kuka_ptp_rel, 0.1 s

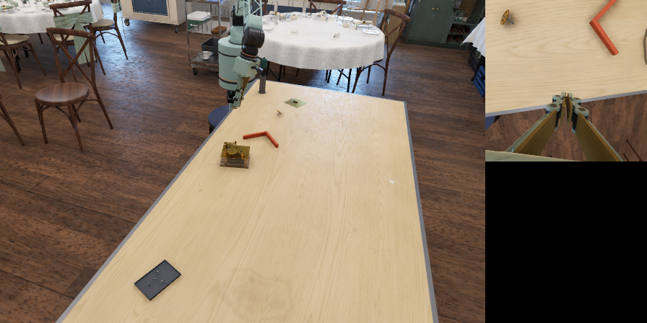R joints 92 51 80 -17 47 -43, -73 -932 97, -22 -5 -97, -59 -79 17, 3. Torso joints 57. Base. Camera -211 -2501 867, 9 80 -59, 100 -9 2

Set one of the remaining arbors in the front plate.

PTP_REL {A1 0.07, A2 0.03, A3 -0.04, A4 0.08, A5 0.00, A6 -0.12}
GRIP(0.0)
SET_base({forward -2.0, left -3.9, turn_left 0.01})
